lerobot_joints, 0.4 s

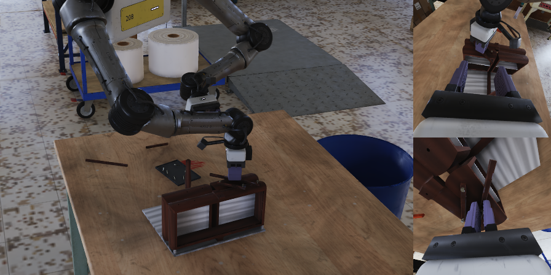R joints 48 20 -82 81 52 -77 27, 482 -67 180, 1 0 -100, -57 82 0, 10. L joints 43 32 -111 121 -41 -70 -85, 341 18 274, 80 -47 -36, -51 -86 0, 54. Torso joints 583. Base. Camera 1321 -1507 1174, -49 74 -46, 83 56 2
{"right_j1.pos": 48.3, "right_j2.pos": 20.0, "right_j3.pos": -82.0, "right_j4.pos": 80.7, "right_j5.pos": 51.8, "right_j6.pos": -77.2, "right_j7.pos": 27.5, "right_grip.pos": 10, "left_j1.pos": 43.1, "left_j2.pos": 32.1, "left_j3.pos": -110.9, "left_j4.pos": 120.6, "left_j5.pos": -40.9, "left_j6.pos": -69.6, "left_j7.pos": -84.6, "left_grip.pos": 58, "t1.pos": 583.4, "forward.pos": 0.0, "left.pos": 0.0, "turn_left.pos": 0.0}

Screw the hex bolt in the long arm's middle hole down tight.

{"right_j1.pos": 54.0, "right_j2.pos": 20.2, "right_j3.pos": -91.0, "right_j4.pos": 80.1, "right_j5.pos": 58.2, "right_j6.pos": -71.9, "right_j7.pos": -24.6, "right_grip.pos": 11, "left_j1.pos": 43.0, "left_j2.pos": 32.1, "left_j3.pos": -110.9, "left_j4.pos": 120.5, "left_j5.pos": -41.0, "left_j6.pos": -69.5, "left_j7.pos": -84.5, "left_grip.pos": 58, "t1.pos": 584.0, "forward.pos": 0.0, "left.pos": 0.0, "turn_left.pos": 0.0}
